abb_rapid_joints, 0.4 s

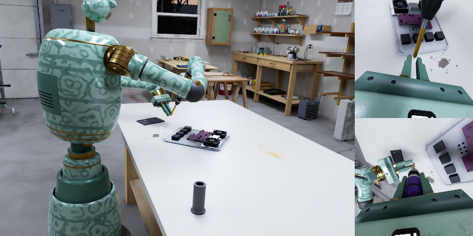R joints 63 46 -48 100 121 -103 -99, 506 -181 206, 4 50 -86, -7 -86 -51, 32. L joints 65 12 -74 70 110 -61 143, 513 -96 90, -5 -74 -67, -100 7 0, 13. Torso joints 307. Base. Camera -716 -1223 557, 72 63 -28, 66 -75 4
T_ROB_R: MoveAbsJ [63.0,45.8,-47.6,100.4,121.1,-103.3,-98.6], vmax, fine, tool0;
T_ROB_R: g_MoveTo 31.6;
T_ROB_L: MoveAbsJ [65.3,11.8,-73.6,70.1,109.9,-61.3,143.2], vmax, fine, tool0;
T_ROB_L: g_MoveTo 12.7;
Set_torso [307.1];
Set_base [0.0,0.0,0.0];

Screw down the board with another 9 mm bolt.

T_ROB_R: MoveAbsJ [63.8,46.8,-47.4,100.7,122.6,-104.0,-98.3], vmax, fine, tool0;
T_ROB_R: g_MoveTo 0.1;
T_ROB_L: MoveAbsJ [67.0,14.7,-73.1,73.2,110.7,-65.2,138.6], vmax, fine, tool0;
T_ROB_L: g_MoveTo 8.7;
Set_base [0.1,0.2,0.0];
